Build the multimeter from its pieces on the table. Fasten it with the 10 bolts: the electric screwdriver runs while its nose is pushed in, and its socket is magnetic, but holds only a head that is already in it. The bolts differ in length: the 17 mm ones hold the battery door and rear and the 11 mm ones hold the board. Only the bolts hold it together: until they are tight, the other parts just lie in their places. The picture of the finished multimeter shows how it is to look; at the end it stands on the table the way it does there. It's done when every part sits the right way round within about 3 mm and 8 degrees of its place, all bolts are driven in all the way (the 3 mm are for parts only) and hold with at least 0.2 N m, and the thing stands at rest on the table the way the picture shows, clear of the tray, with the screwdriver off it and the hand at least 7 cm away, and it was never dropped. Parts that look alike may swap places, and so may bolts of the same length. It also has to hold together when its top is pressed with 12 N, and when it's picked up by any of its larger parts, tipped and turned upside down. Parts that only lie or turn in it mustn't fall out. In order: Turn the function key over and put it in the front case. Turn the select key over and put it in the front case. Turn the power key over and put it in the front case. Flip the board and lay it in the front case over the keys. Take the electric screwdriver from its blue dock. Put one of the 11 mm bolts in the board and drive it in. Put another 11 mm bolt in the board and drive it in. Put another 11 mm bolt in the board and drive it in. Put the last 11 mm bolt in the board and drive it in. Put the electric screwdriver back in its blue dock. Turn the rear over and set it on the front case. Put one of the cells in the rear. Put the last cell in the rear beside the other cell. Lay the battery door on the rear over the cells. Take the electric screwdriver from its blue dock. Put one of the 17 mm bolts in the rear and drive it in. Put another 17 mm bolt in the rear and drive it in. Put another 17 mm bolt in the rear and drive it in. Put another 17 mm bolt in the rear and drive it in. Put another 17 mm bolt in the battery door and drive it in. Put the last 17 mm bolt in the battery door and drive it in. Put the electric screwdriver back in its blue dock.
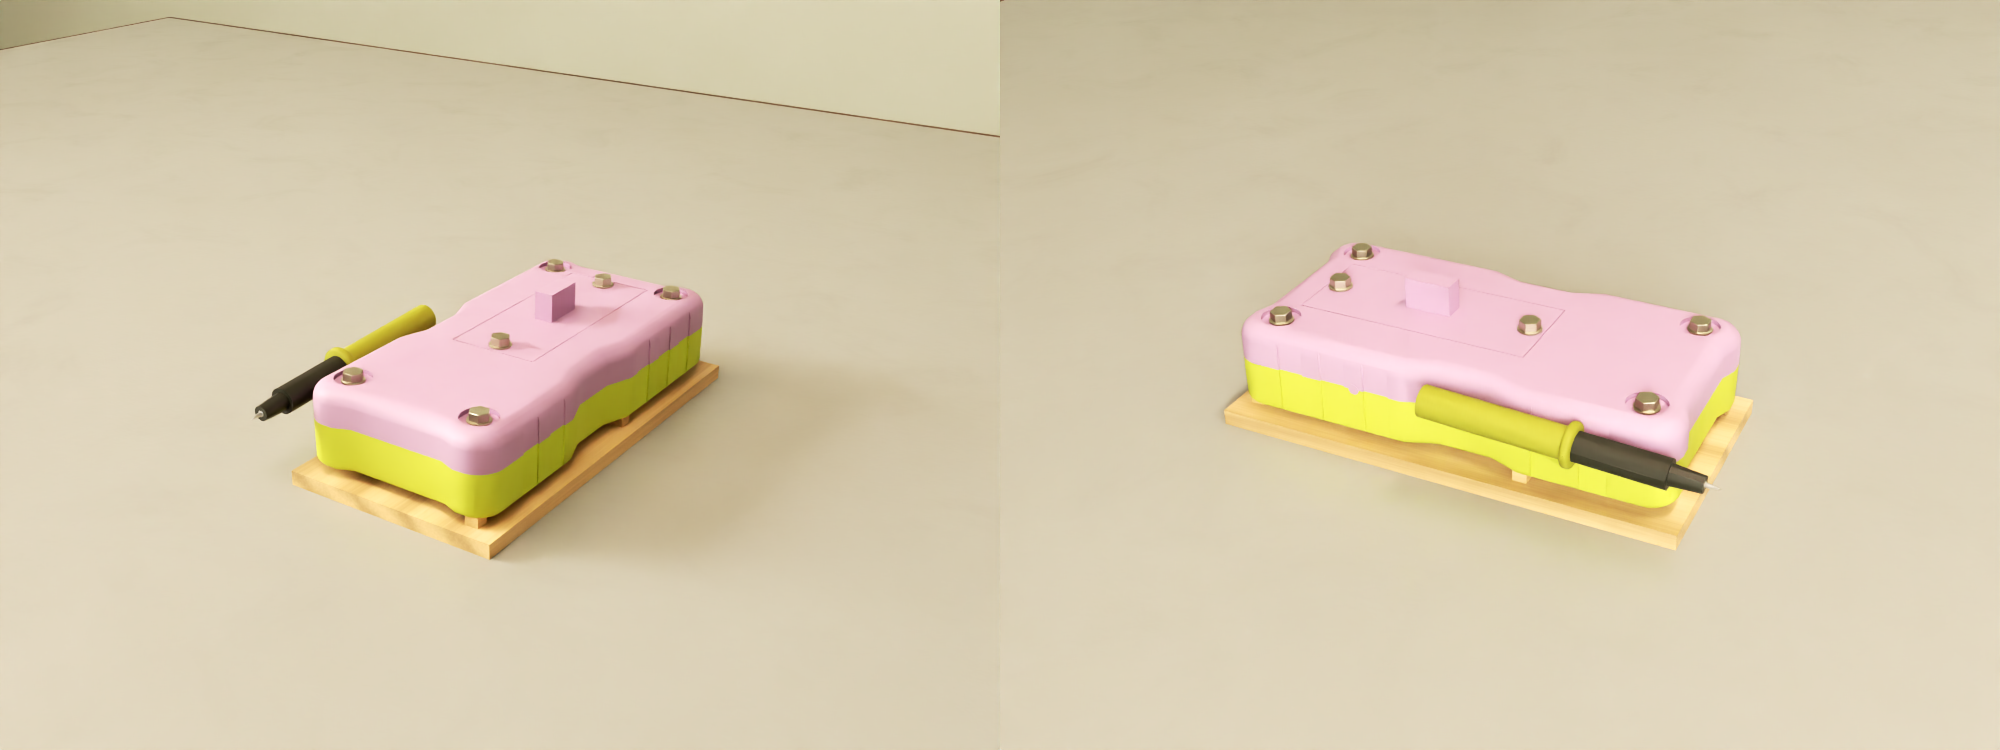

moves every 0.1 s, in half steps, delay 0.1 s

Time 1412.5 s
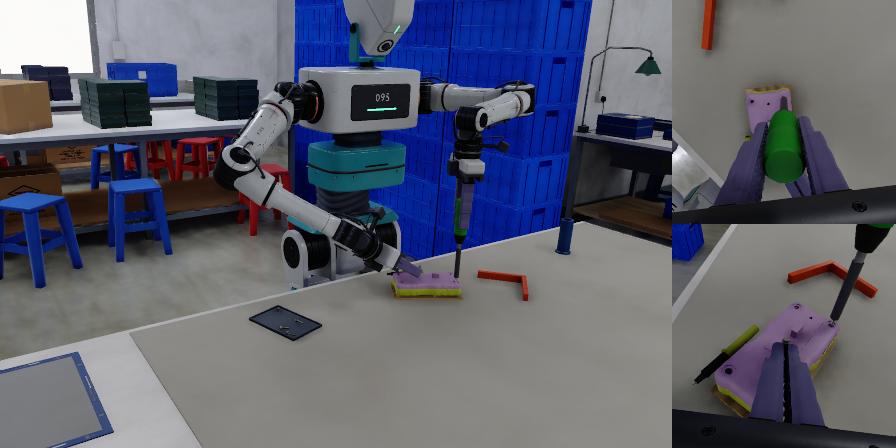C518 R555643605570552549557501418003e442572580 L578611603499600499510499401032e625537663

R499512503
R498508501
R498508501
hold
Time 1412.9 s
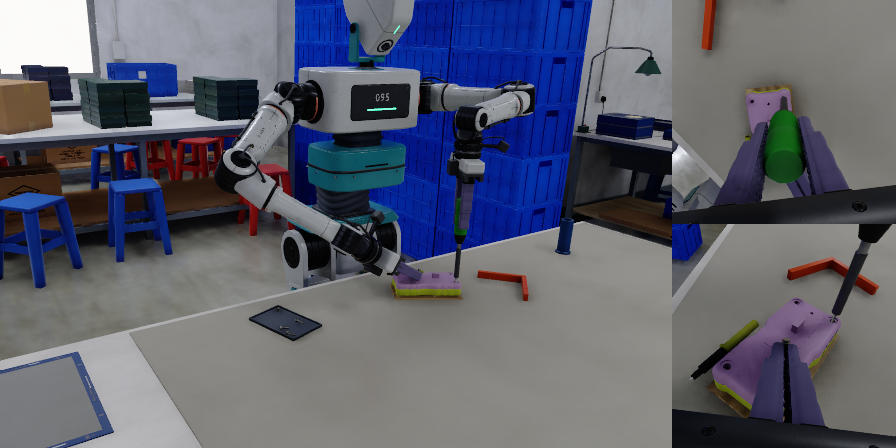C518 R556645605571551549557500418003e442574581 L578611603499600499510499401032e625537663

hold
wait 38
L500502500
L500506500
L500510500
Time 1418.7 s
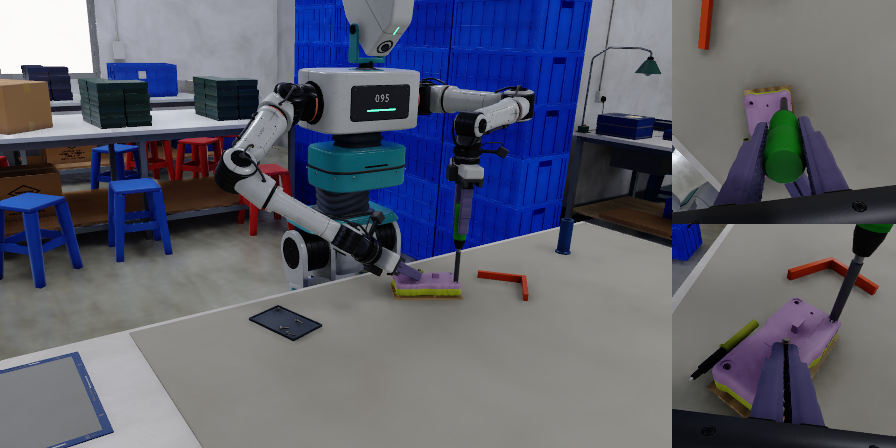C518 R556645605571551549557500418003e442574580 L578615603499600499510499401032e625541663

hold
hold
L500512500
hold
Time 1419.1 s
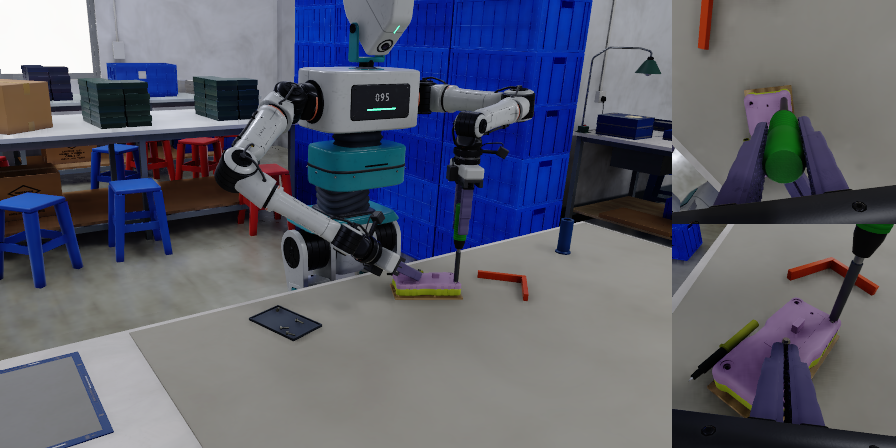C518 R556645605571551549557500418003e443573580 L578615603499600499510499401032e625541663

hold
hold
hold
L500512500
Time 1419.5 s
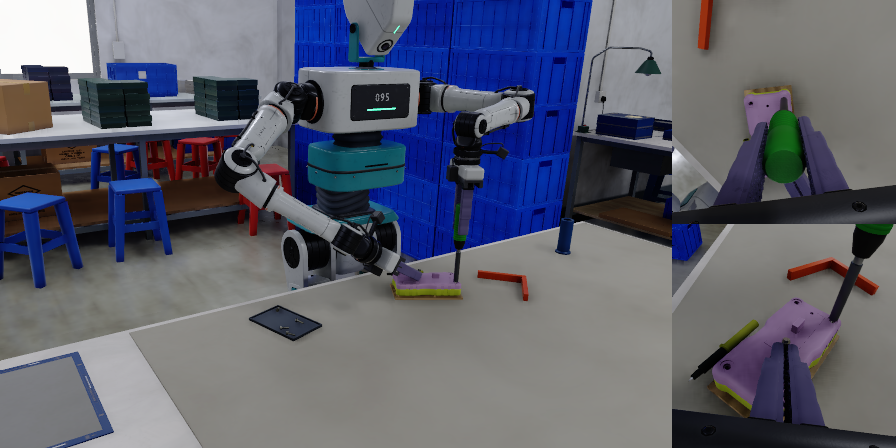C518 R556645605571551549557500418003e443573580 L578615603499600499510499401032e625541663

hold
hold
hold
L500512500
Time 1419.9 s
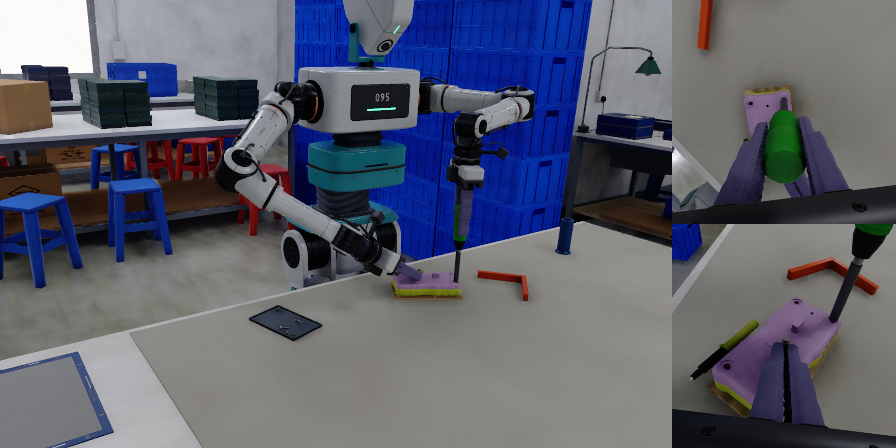C518 R556645605571551549557500418003e443573580 L578615603499600499510499401032e625541663

hold
hold
hold
hold
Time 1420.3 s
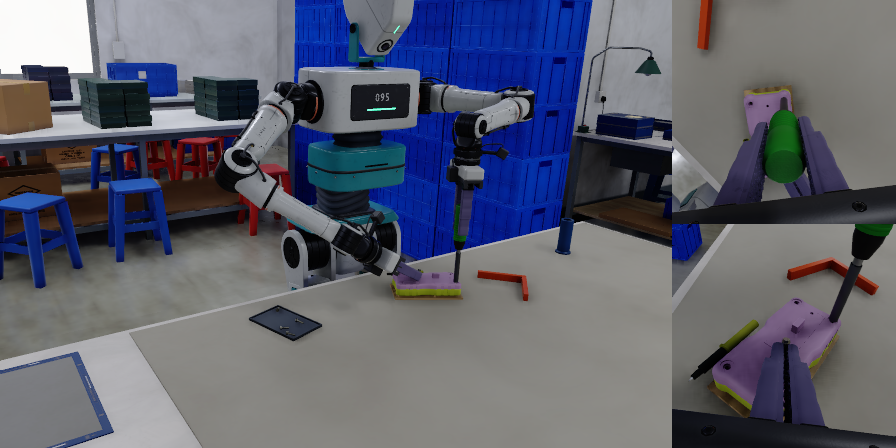C518 R556645605571551549557500418003e443573580 L578616603499600499510499401032e625541663

L500512500
hold
hold
hold
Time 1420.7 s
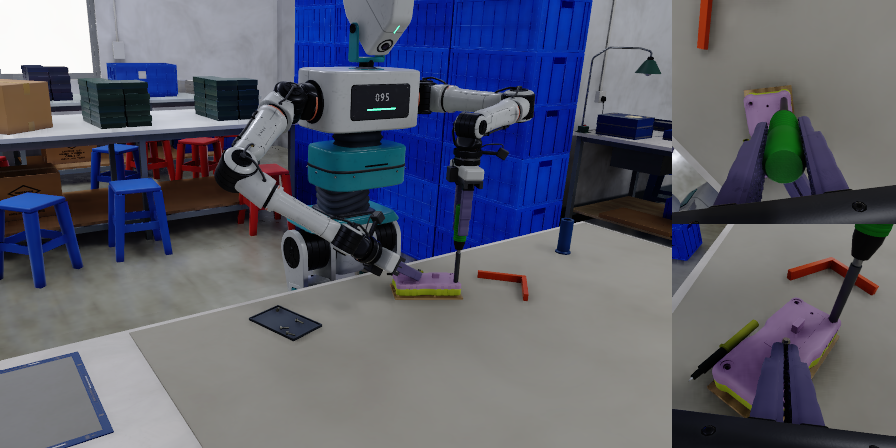C518 R556645605571551549557500418003e443573580 L578616603499600499510499401032e625541663

hold
L500512500
hold
hold
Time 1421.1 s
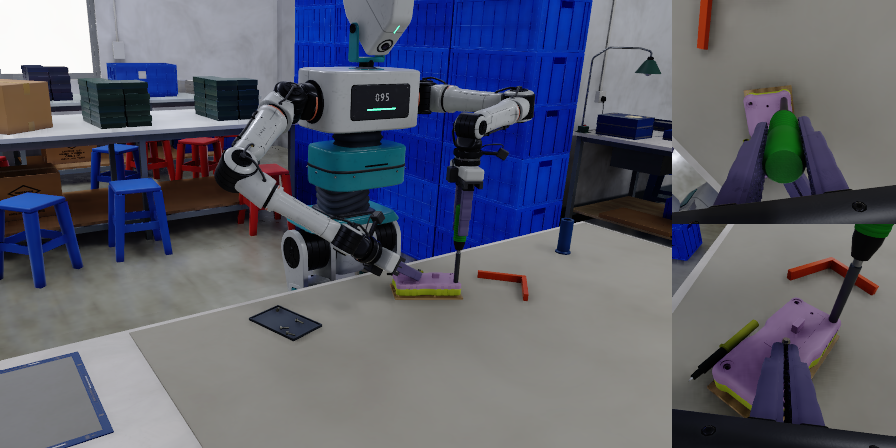C518 R556645605571551549557500418003e443573580 L578616603499600499510499401032e625541663

hold
L500512500
hold
hold
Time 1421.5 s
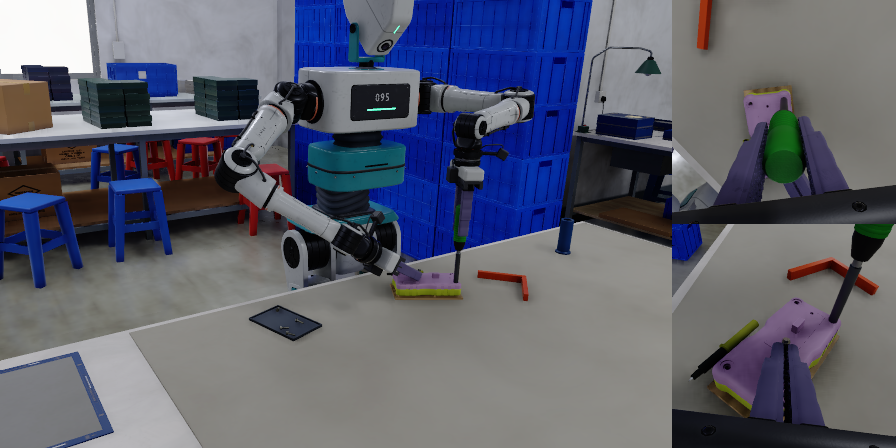C518 R556645605571551549557500418003e443573580 L578616603499600499510499401032e625541663

hold
L500512500
hold
L498512501500502500500
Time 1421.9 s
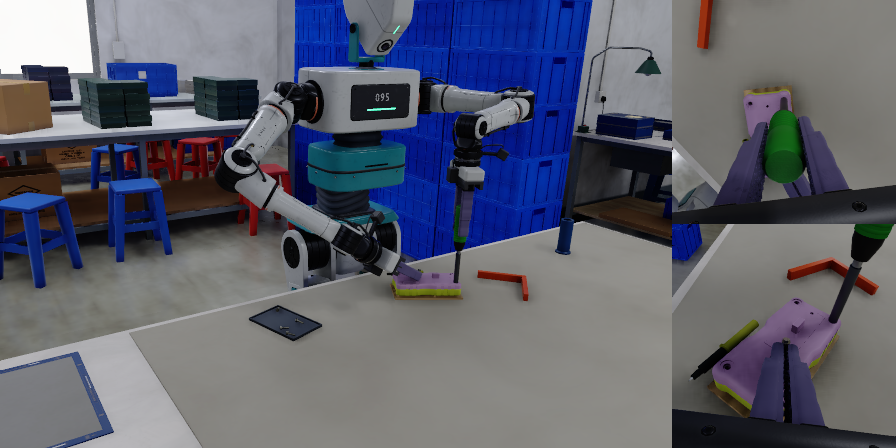C518 R556645605571551549557500418003e443573580 L578616603499600499511499401032e625541663

hold
L500512500
hold
hold
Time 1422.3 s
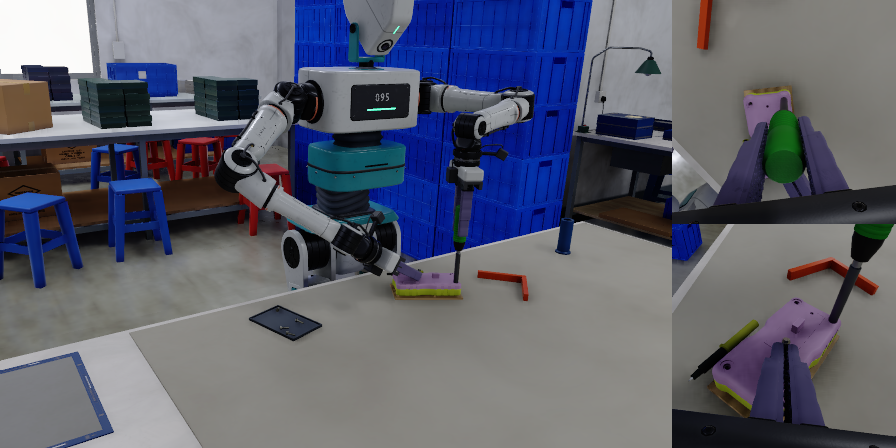C518 R556645605571551549557500418003e443573580 L578616603499600499510499401032e624541662

hold
hold
L500514500
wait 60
L500510500
L500504500
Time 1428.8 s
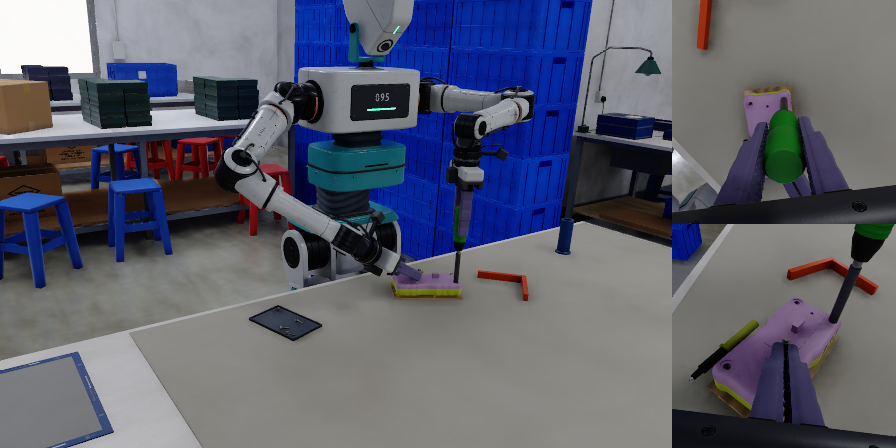C518 R556645605571551549557500418003e443573580 L578616603499600499510499401032e624541662

L500496500
L500490500
L500486500
L498478501
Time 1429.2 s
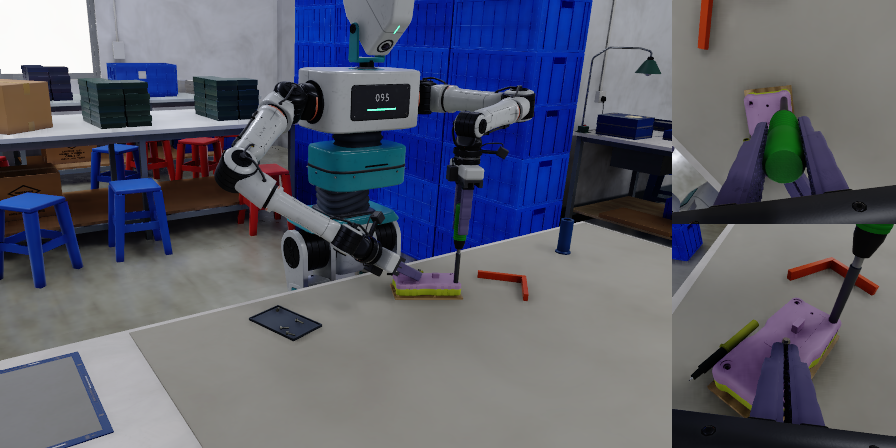C518 R556645605571551549557500418003e443573580 L578615603499600499510499401032e625541663

L487474505
L469472509
R498504501 L447468518500502500500
R497498499 L428464525
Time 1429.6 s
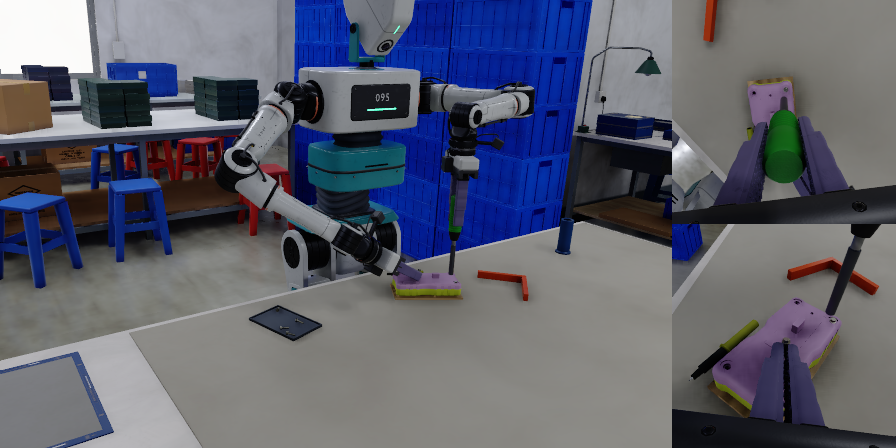C518 R556645605571551549557500418003e443573580 L573609604499600499510499401032e624538662

R493488498500500500500 L418462526500502500500
R485478501502500495500 L414462528
R475474514511500483500 L415462529501502502500
R465476526519498471500 L417464529501504502500
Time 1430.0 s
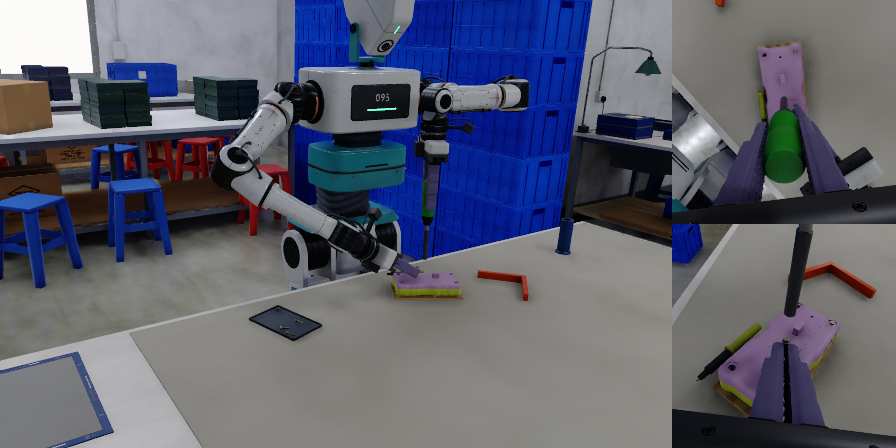C518 R553642605572549549557500418003e440572580 L555601610499600499509499400032e618534656

R457478533525498465500 L434470523
R457480533527500462500 L452478516
R466484528522502466500 L478488508
R473488521516502475500 L493496503
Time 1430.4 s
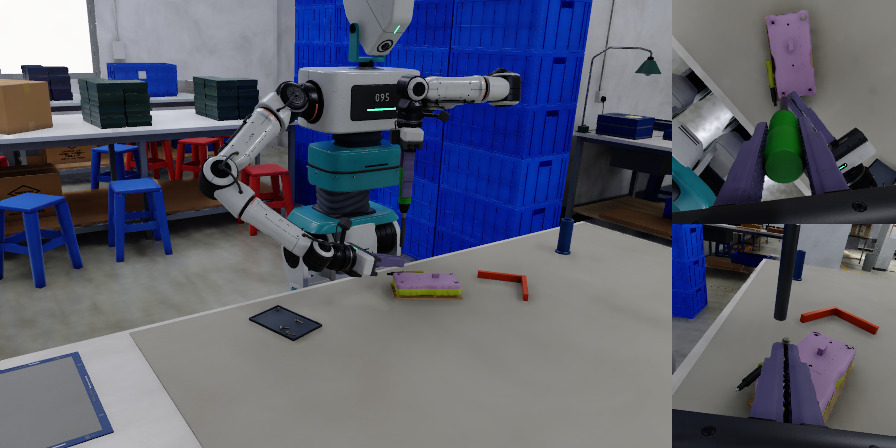C518 R544637612580520556557500418003e430581591 L542595615498600499507499400032e610530651

R487492511508500486500
R497498503
hold
hold
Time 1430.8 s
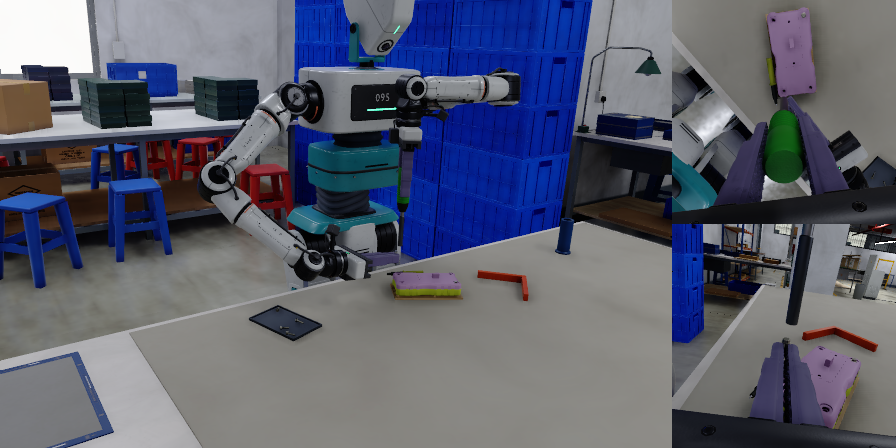C518 R541636614582510556557499418003e428584595 L542595615498600499507499400032e610530651

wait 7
R500500500502500499500
hold
hold
hold
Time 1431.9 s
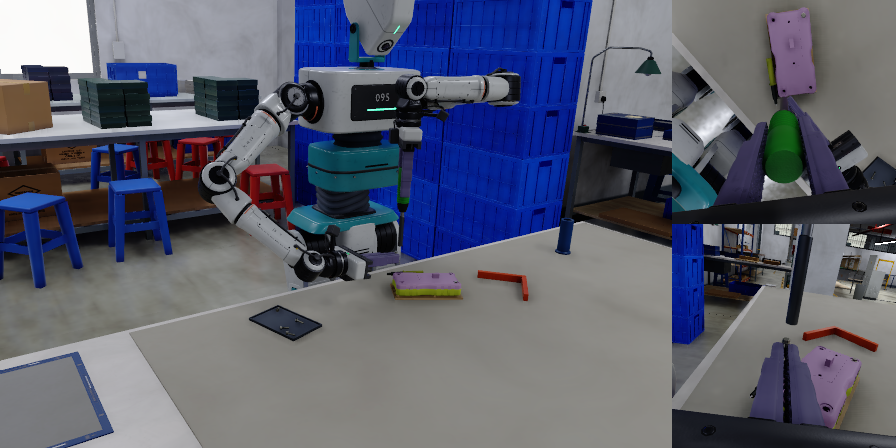C518 R541636614582510556557500418003e428585595 L542595615498600499507499400032e610530651

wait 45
R500498500499500503500
R503496501498500505500
R507492502495500508500
R510486503491500510500
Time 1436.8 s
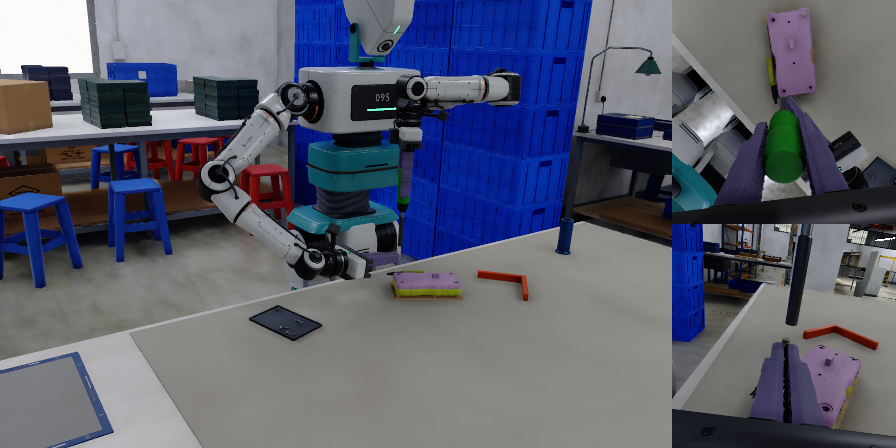C518 R542636614582512556557500418003e428584594 L542595615498600499507499400032e610530651

R510486503491500510500
R507486502496500508500
R503490501500500504500
R500494500
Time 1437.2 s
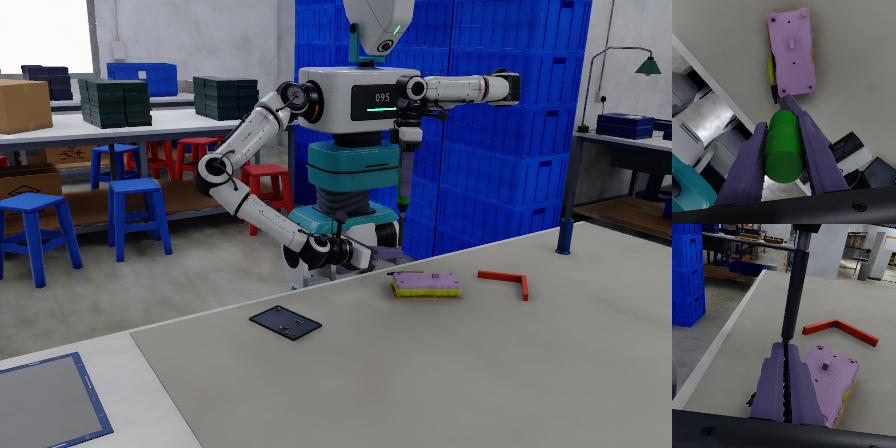C518 R544633614581520555557500417003e427579592 L542595615498600499507499400032e610530651

hold
R499496498
R497496499502500495500
R500496500507500489500
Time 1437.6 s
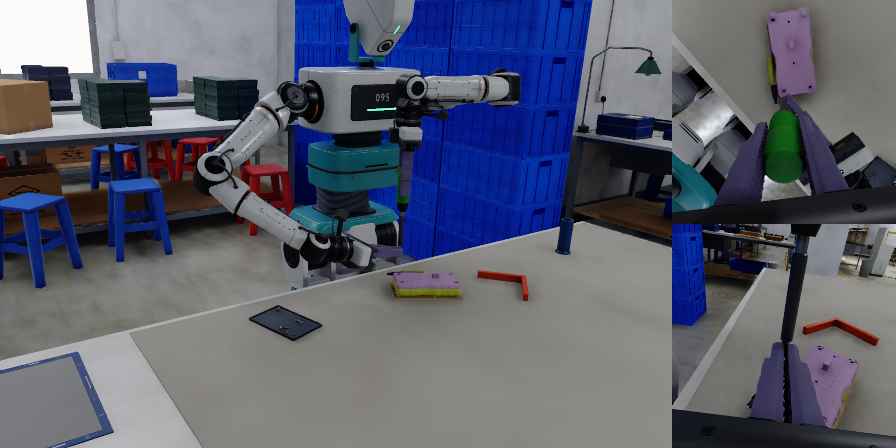C518 R544632614581521555557500418003e426579592 L542595615498600499507499400032e610530651

R503496503508500488500 L503502501501496497500
R503496501507500489500 L502502499501488497500
R503496501504500492500 L500502500502474499500
L500502500500456500500
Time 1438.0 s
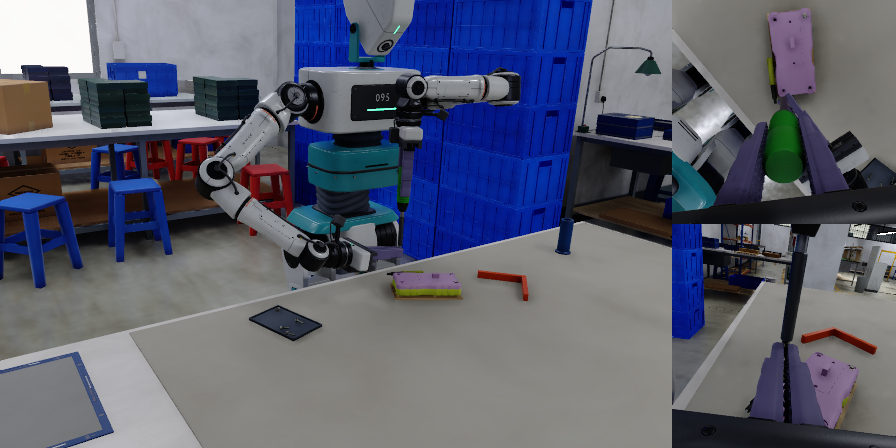C518 R544632614582513556557500418003e427582594 L542595615498600499511499401032e610529651

L501502502499446498500
L501502502500442500500
L500502500500440500500
L500502500500440500500
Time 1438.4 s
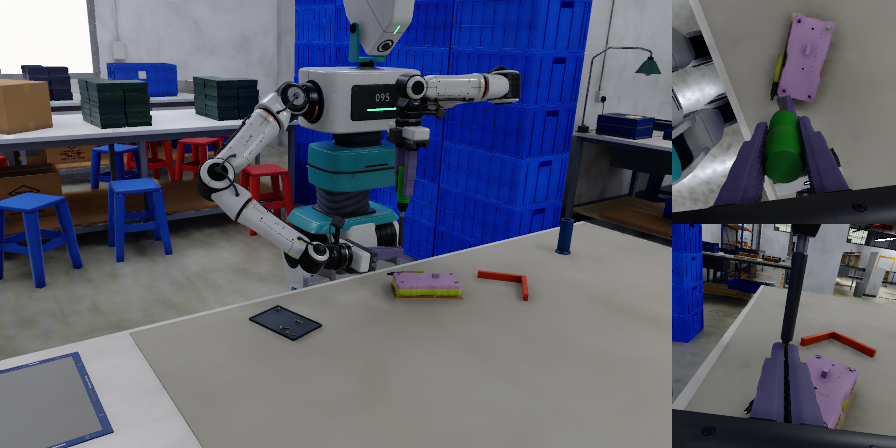C518 R544632614582511556557499418002e428583594 L542595614498600498547499412032e610528651

L500502500500440500500
L500502500500440500500
L501502502500444500500
L501502502500452500500
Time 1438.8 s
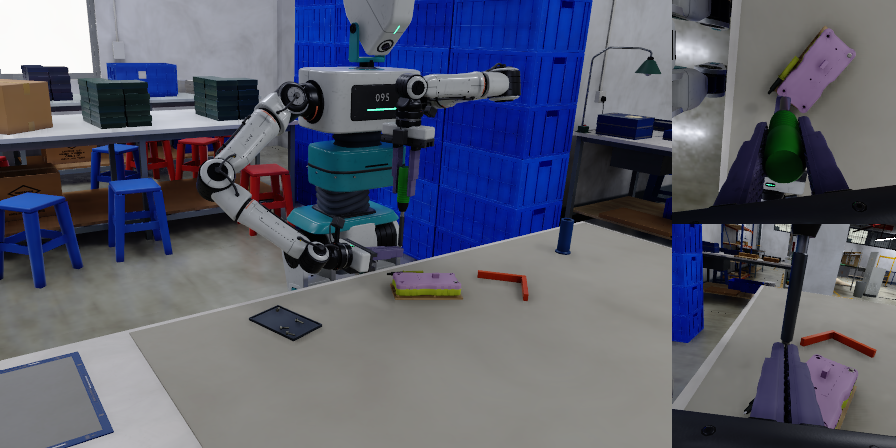C518 R544632614582512556557499418003e428583594 L543595614499600498581500442032e610526651

L500502500502470499500
R501496502502500499500 L500502500502494499500
L500502500499512498500
R500496500 L501502502499516498500
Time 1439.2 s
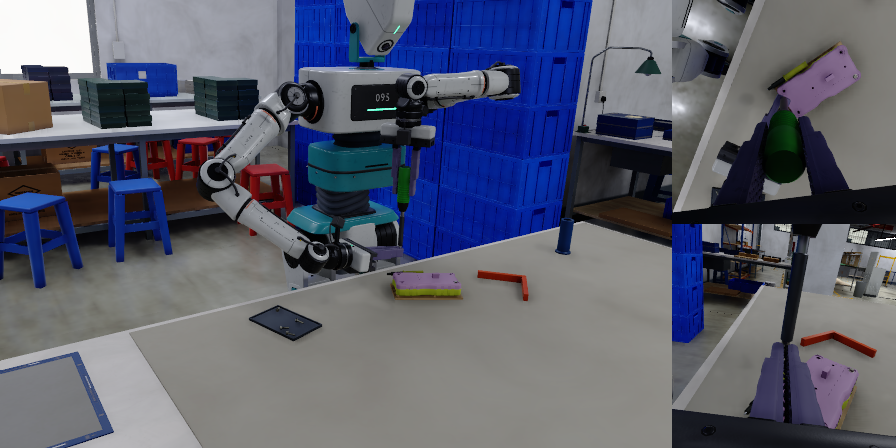C518 R544632615582511556557500418003e428583594 L543595613500600499592500462032e609525651

R498494501 L500502500500514500500
hold
R500496500
hold
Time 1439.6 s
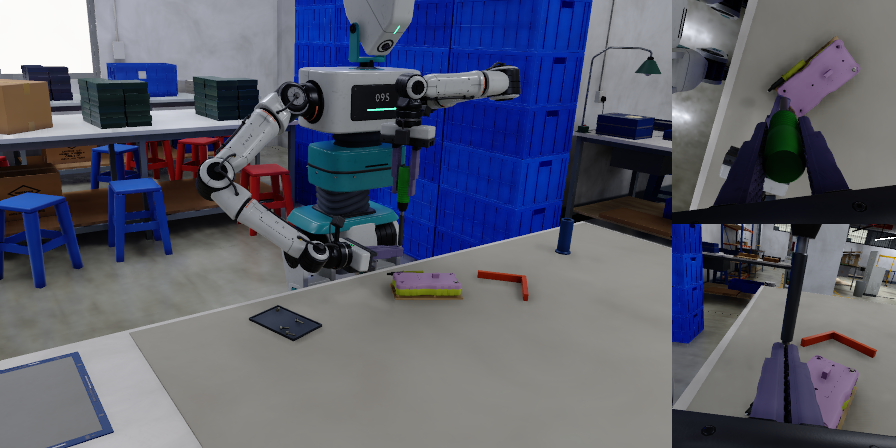C518 R544632615582512556556500417003e427583594 L543595614499600498589500454032e610526651

hold
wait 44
L500504500499504498500
R500498500 L500504500499506498500
R500500500 L501504502500518500500
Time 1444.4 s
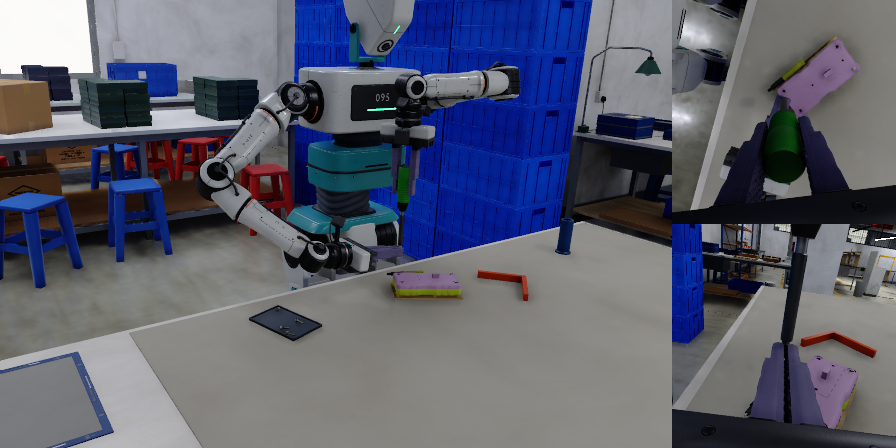C518 R544632615582512556556500417003e427583594 L543595614500600498588499452032e609526651

L501502502500536500500
L500502500500548500500
L500502500500554500500
L498502501500556500500
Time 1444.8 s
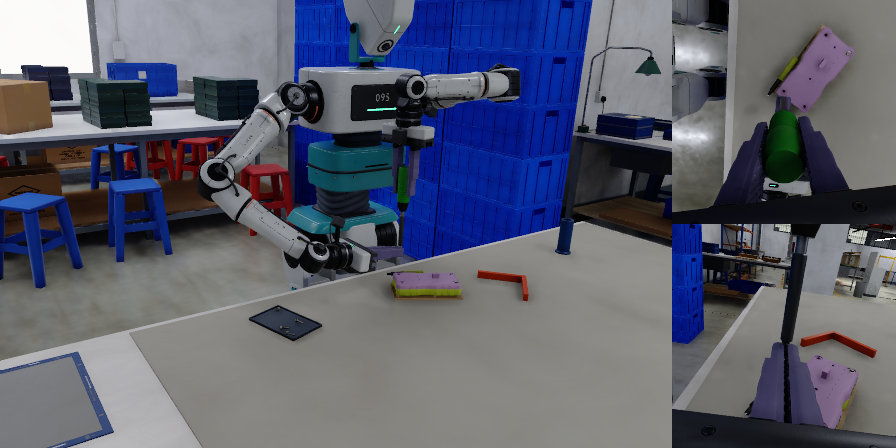C518 R544632615582511556556500417002e428583594 L542595614499600498572499430032e610527651

L498502501500556500500
L498502501500556500500
L500502500500556500500
L500500500500554500500
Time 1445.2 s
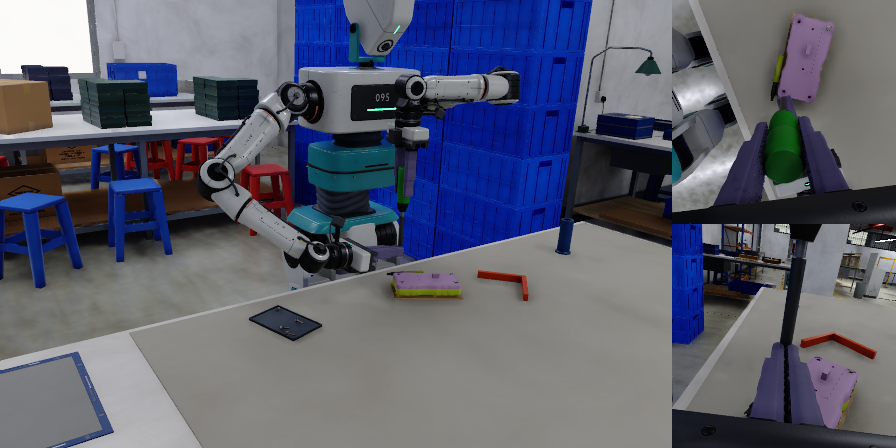C518 R544631615582511556557500418002e428583594 L542595614499600499537499407032e610529651

L499498503500554500500
L498498501500546500500
L498498501500534500500
R498500501
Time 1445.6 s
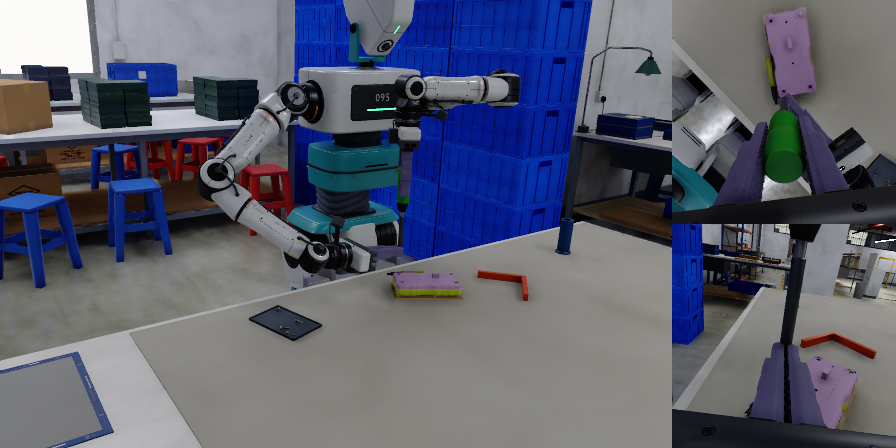C518 R544631615582511556557500418002e428583594 L541595615499600499501499400032e610530651

R498498501 L500498500501494502500
L500498500501484502500
R502498499 L500500500500484500500
L500500500500490500500
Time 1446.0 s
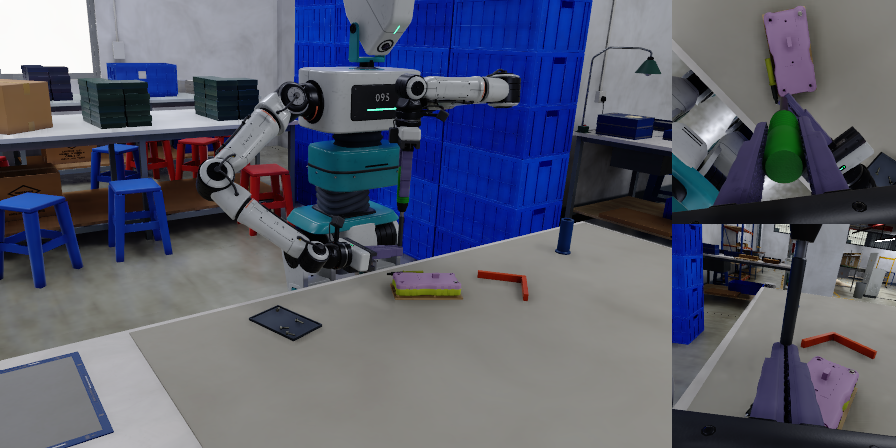C518 R544631615582511556557500418002e427583594 L541595615498600499504499400032e610530651

hold
hold
R500498500
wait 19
R500500500500500500514
R500500500500500500512
hold
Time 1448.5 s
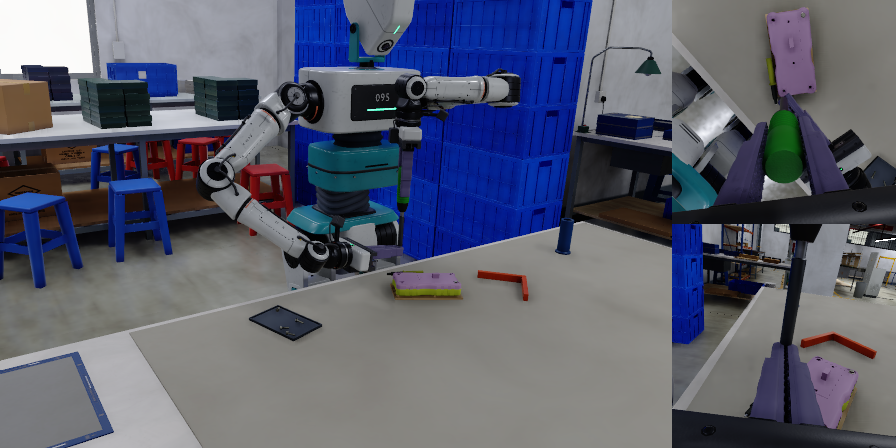C518 R544631615582511556557500418002e427583594 L541595615498600499507499400032e610530651

hold
hold
hold
hold
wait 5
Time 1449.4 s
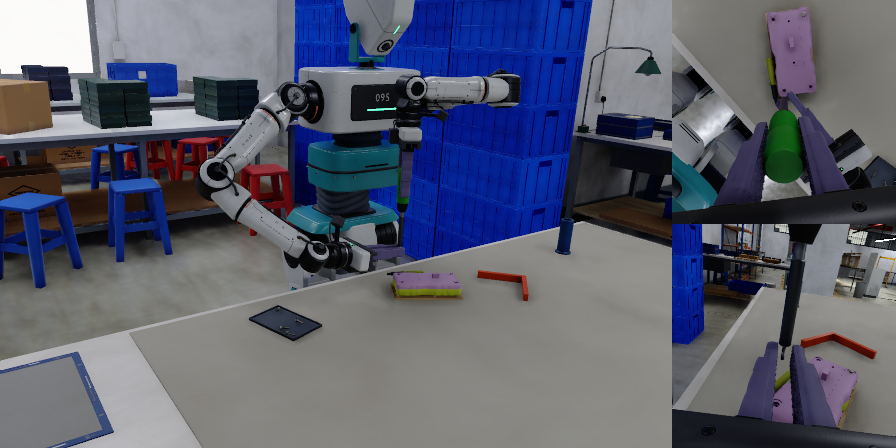C518 R544631615582511556557500418014e427583594 L541595615498600499507499400032e610530651

hold
hold
hold
hold
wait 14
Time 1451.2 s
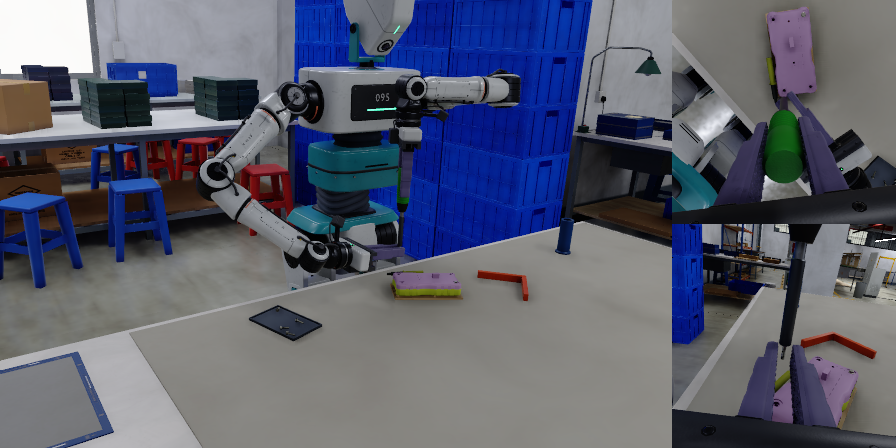C518 R544631615582511556557500418014e427583594 L541595615498600499507499400032e610530651

hold
hold
hold
hold
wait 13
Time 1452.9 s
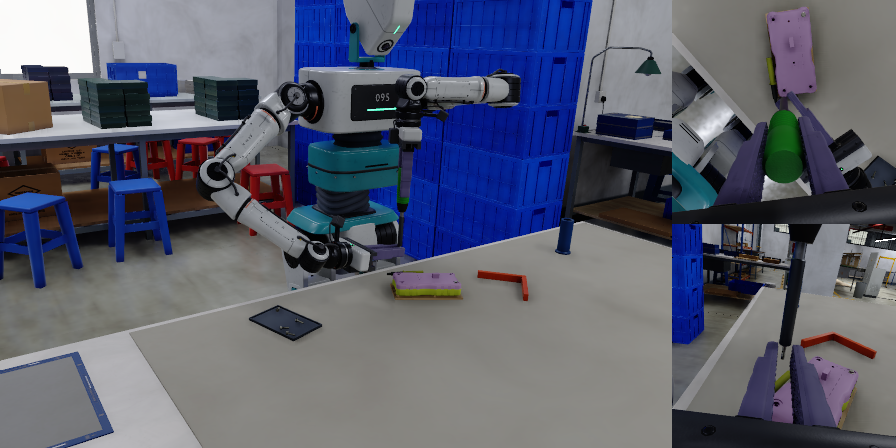C518 R544631615582511556557500418014e427583594 L541595615498600499507499400032e610530651

hold
hold
hold
hold
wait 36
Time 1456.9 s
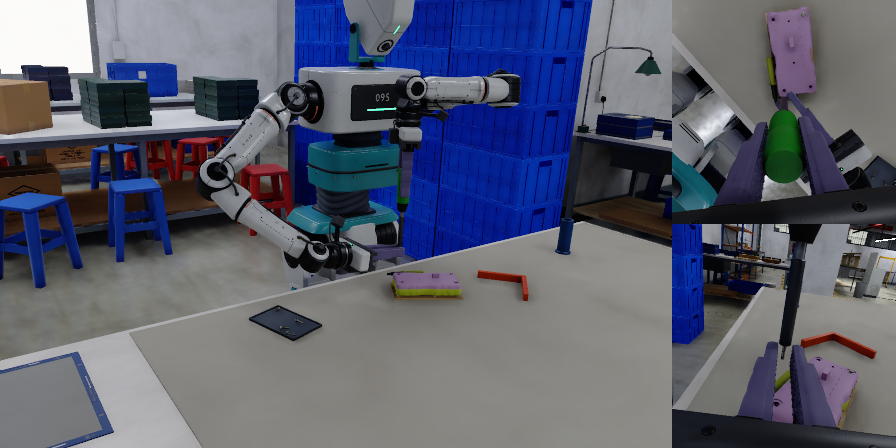C518 R544631615582511556557500418014e427583594 L541595615498600499507499400032e610530651

hold
hold
hold
hold
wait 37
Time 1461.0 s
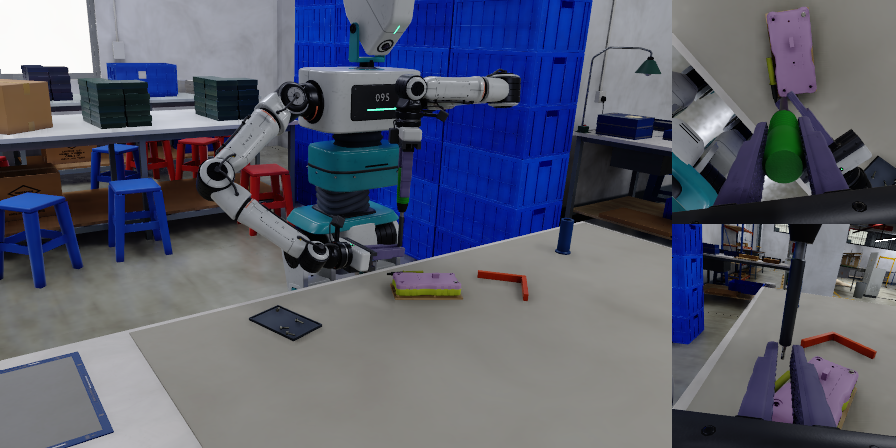C518 R544631615582511556557500418014e427583594 L541595615498600499507499400032e610530651

hold
hold
hold
hold
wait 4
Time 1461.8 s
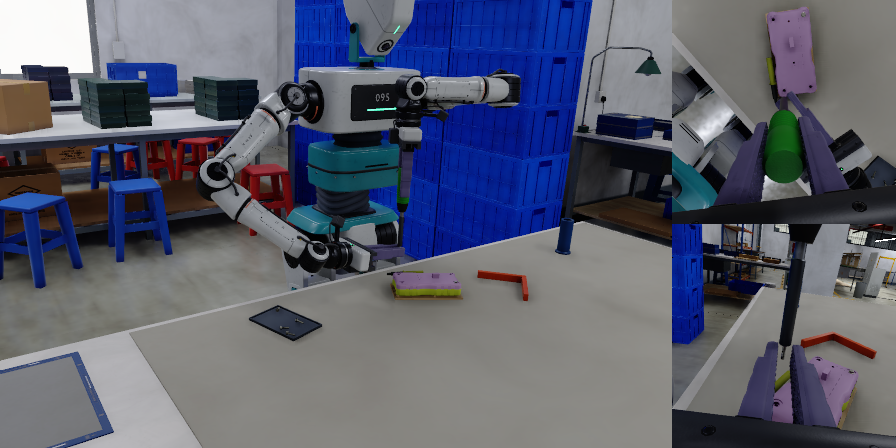C518 R544631615582511556557500418014e427583594 L541595615498600499507499400032e610530651

R497500499
R489500493
R477500483498500501495
R465504468496504506500e479472495 L500502500
R457512454492510514500 L500508500
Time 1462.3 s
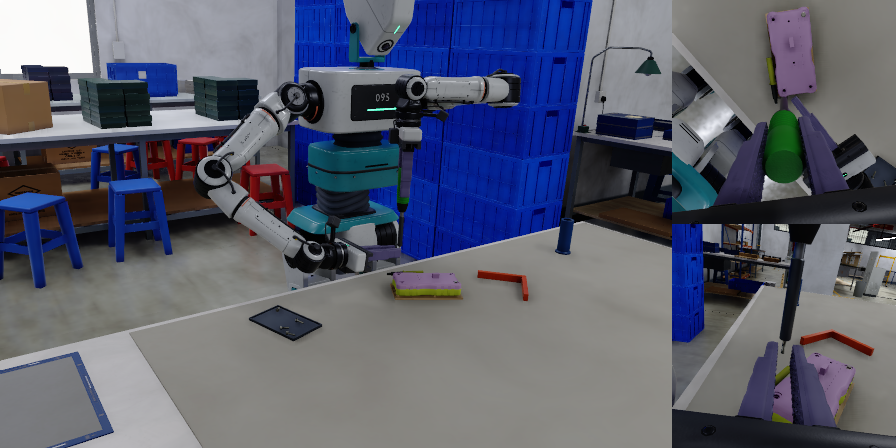C518 R540631612582512556556499417014e426581594 L541595615498600499507499400032e610530651

R451520437486520525504 L500524500
R446526424481526535500 L500538500
R445528416479530542500 L500546500
R443530415481530546500 L502546499
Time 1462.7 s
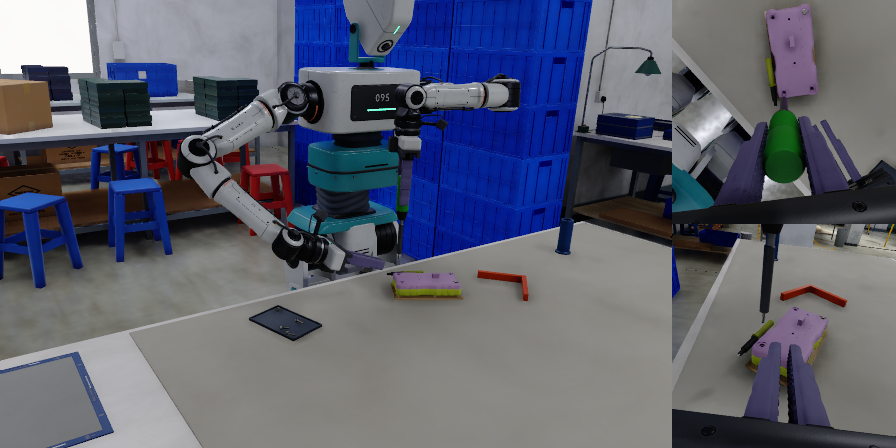C518 R529636597585536539542500409008e417569594 L541602615498600499507499400032e610533650

R440530413485530546500 L500538500
R441528415488530547500 L500524500
R444526423491528544500 L500510500
R443524427492528541500
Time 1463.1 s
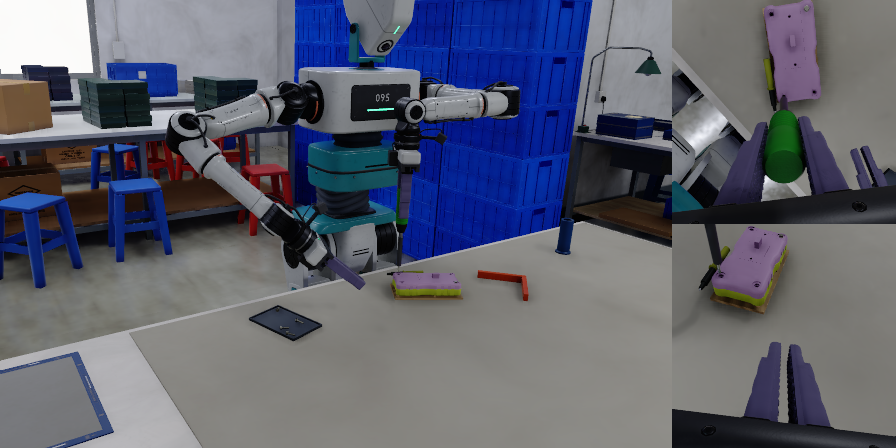C518 R516642579572567516521501402008e411555594 L542609615498600499507499400032e610538650

R441526432496534542500 L500498500
R443524434498540541500e507486491
R452518445502550533500
R463510463502560523500
